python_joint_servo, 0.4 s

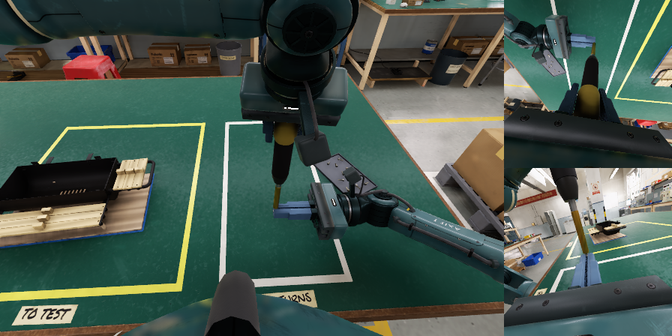R joints 29 51 -58 97 -24 51 -109, 395 -76 79, 1 100 2, 100 -1 -1, 2. L joints 111 6 -87 104 86 -89 88, 401 -70 267, 42 -7 -91, 18 98 1, 35. Torso joints 322. Base. Camera 111 -5 492, 70 -4 -71, -6 -100 0
right.servo_j([0.513, 0.884, -1.014, 1.693, -0.423, 0.889, -1.899])
right.gripper.move(0.002)
left.servo_j([1.939, 0.112, -1.522, 1.817, 1.508, -1.559, 1.535])
left.gripper.move(0.035)
torso.move(0.322)
base.move(0.000, 0.000, 0.000)

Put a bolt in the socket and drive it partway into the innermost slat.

right.servo_j([0.602, 0.947, -1.078, 1.771, -0.527, 0.806, -1.768])
right.gripper.move(0.000)
left.servo_j([1.936, 0.115, -1.521, 1.821, 1.506, -1.552, 1.539])
left.gripper.move(0.000)
